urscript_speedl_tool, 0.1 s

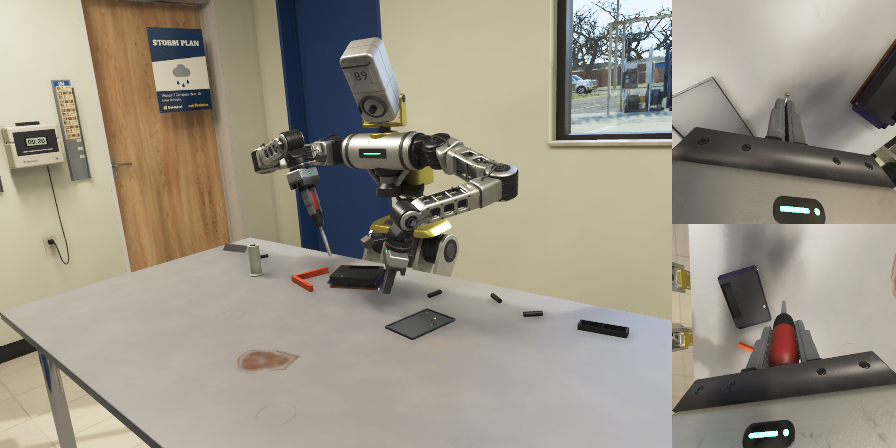R -87 296 1463, 24 95 -19, -38 -9 -92, 30. L 92 482 1278, -26 95 19, 1 -19 98, 2. Base. Camera 549, -2 23 97, 100 9 0

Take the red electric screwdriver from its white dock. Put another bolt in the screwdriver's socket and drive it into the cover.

speedl(in_tool([-0.052, 0.075, -0.033, -0.15, 0.38, 0.02]), a=5) # right
rq_move(208) # right
speedl(in_tool([0.197, 0.106, 0.036, -0.35, 0.57, 0.92]), a=5) # left
rq_move(255) # left
set_base([0.000, 0.000, 0.00])
